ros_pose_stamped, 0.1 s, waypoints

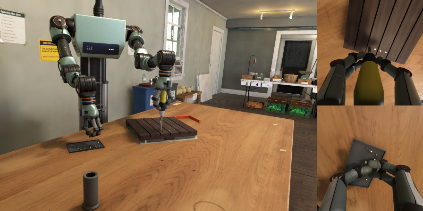R 615 -167 804, 15 7 -99, 89 43 16, 0, tips 0 -4 129, 12 4 130, -12 2 130. L 649 163 932, -3 -1 -100, -13 99 0, 26, tips 0 22 146, 12 -20 147, -12 -23 146. Base. Camera 1579 -377 1168, -85 48 -21, 48 88 5
right_pose: {position: {x: 0.6147, y: -0.1667, z: 0.8040}, orientation: {x: 0.528, y: 0.845, z: 0.067, w: 0.046}}
right_gripper: {position: 0.0000}
right_thumb: {thumb_x: 0.0000, thumb_y: -0.0044, thumb_z: 0.1290}
right_index: {index_x: 0.0115, index_y: 0.0039, index_z: 0.1303}
right_middle: {middle_x: -0.0115, middle_y: 0.0022, middle_z: 0.1299}
left_pose: {position: {x: 0.6486, y: 0.1631, z: 0.9322}, orientation: {x: 0.065, y: -0.998, z: 0.002, w: 0.017}}
left_gripper: {position: 0.0265}
left_thumb: {thumb_x: 0.0000, thumb_y: 0.0224, thumb_z: 0.1458}
left_index: {index_x: 0.0115, index_y: -0.0196, index_z: 0.1470}
left_middle: {middle_x: -0.0115, middle_y: -0.0228, middle_z: 0.1464}
base: {forward: 0.0000, left: 0.0000, turn_left: 0.000}

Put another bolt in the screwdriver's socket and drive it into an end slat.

right_pose: {position: {x: 0.6150, y: -0.1667, z: 0.8040}, orientation: {x: 0.526, y: 0.847, z: 0.065, w: 0.043}}
right_thumb: {thumb_x: 0.0000, thumb_y: 0.0006, thumb_z: 0.1259}
right_index: {index_x: 0.0115, index_y: -0.0002, index_z: 0.1282}
right_middle: {middle_x: -0.0115, middle_y: -0.0003, middle_z: 0.1279}
left_pose: {position: {x: 0.6487, y: 0.1632, z: 0.9316}, orientation: {x: 0.065, y: -0.998, z: 0.002, w: 0.021}}
left_gripper: {position: 0.0274}
left_thumb: {thumb_x: 0.0000, thumb_y: 0.0227, thumb_z: 0.1455}
left_index: {index_x: 0.0115, index_y: -0.0214, index_z: 0.1470}
left_middle: {middle_x: -0.0115, middle_y: -0.0232, middle_z: 0.1461}
base: {forward: 0.0002, left: 0.0009, turn_left: 0.000}
